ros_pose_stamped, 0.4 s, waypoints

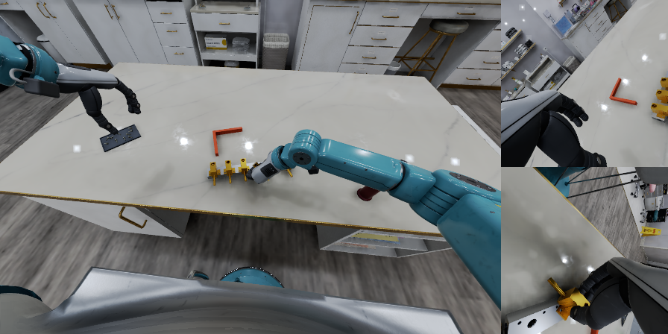R 493 11 51, 67 23 -70, -62 69 -37, 15, tips 15 32 124, 21 61 125, 4 62 125. L 453 339 273, 0 1 -100, -99 17 0, 60, tips 15 -9 125, 21 -85 126, 4 -84 126. Base. Camera 163 7 533, 57 6 -82, 10 -100 0
right_pose: {position: {x: 0.4926, y: 0.0114, z: 0.0508}, orientation: {x: -0.392, y: 0.836, z: -0.044, w: 0.382}}
right_gripper: {position: 0.0148}
right_thumb: {thumb_x: 0.0154, thumb_y: 0.0319, thumb_z: 0.1241}
right_index: {index_x: 0.0214, index_y: 0.0615, index_z: 0.1255}
right_middle: {middle_x: 0.0044, middle_y: 0.0620, middle_z: 0.1252}
left_pose: {position: {x: 0.4527, y: 0.3392, z: 0.2729}, orientation: {x: -0.645, y: 0.764, z: 0.002, w: 0.002}}
left_gripper: {position: 0.0599}
left_thumb: {thumb_x: 0.0146, thumb_y: -0.0094, thumb_z: 0.1247}
left_index: {index_x: 0.0209, index_y: -0.0846, index_z: 0.1258}
left_middle: {middle_x: 0.0043, middle_y: -0.0840, middle_z: 0.1255}
base: {forward: 0.0000, left: 0.0000, turn_left: 0.000}

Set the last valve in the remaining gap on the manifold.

right_pose: {position: {x: 0.4926, y: 0.0114, z: 0.0539}, orientation: {x: -0.392, y: 0.836, z: -0.044, w: 0.382}}
right_gripper: {position: 0.0005}
right_thumb: {thumb_x: 0.0183, thumb_y: 0.0459, thumb_z: 0.1201}
right_index: {index_x: 0.0200, index_y: 0.0509, index_z: 0.1225}
right_middle: {middle_x: 0.0046, middle_y: 0.0569, middle_z: 0.1231}
left_pose: {position: {x: 0.4526, y: 0.3391, z: 0.2730}, orientation: {x: -0.645, y: 0.764, z: 0.002, w: 0.002}}
left_gripper: {position: 0.0598}
left_thumb: {thumb_x: 0.0149, thumb_y: -0.0103, thumb_z: 0.1247}
left_index: {index_x: 0.0209, index_y: -0.0848, index_z: 0.1258}
left_middle: {middle_x: 0.0044, middle_y: -0.0842, middle_z: 0.1256}
base: {forward: -0.0001, left: 0.0002, turn_left: 0.000}
